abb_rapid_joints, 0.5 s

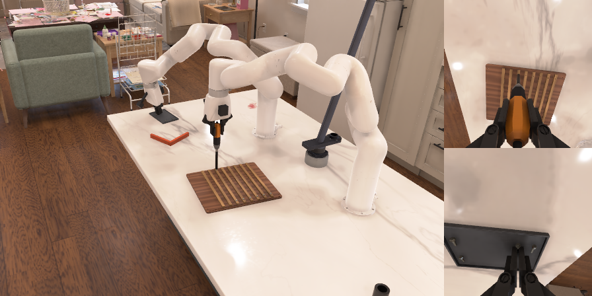R joints -21 45 -27 91 10 56 -65, 461 -750 791, -22 -4 -97, 27 -96 -2, 3. L joints 29 23 24 93 -9 66 -35, 441 -106 968, 1 -1 -100, -100 0 -1, 27. Camera 1141 1253 1740, -41 -77 -49, -89 46 2
T_ROB_R: MoveAbsJ [-21.0,44.8,-27.4,90.8,10.2,56.3,-64.9], vmax, fine, tool0;
T_ROB_R: g_MoveTo 2.6;
T_ROB_L: MoveAbsJ [29.1,22.7,23.7,92.8,-9.5,65.6,-34.9], vmax, fine, tool0;
T_ROB_L: g_MoveTo 26.6;

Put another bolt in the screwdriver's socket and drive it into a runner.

T_ROB_R: MoveAbsJ [-21.0,45.0,-27.4,90.7,10.2,56.3,-64.9], vmax, fine, tool0;
T_ROB_R: g_MoveTo 0.0;
T_ROB_L: MoveAbsJ [28.8,22.3,23.7,95.2,-9.5,63.5,-34.8], vmax, fine, tool0;
T_ROB_L: g_MoveTo 1.1;
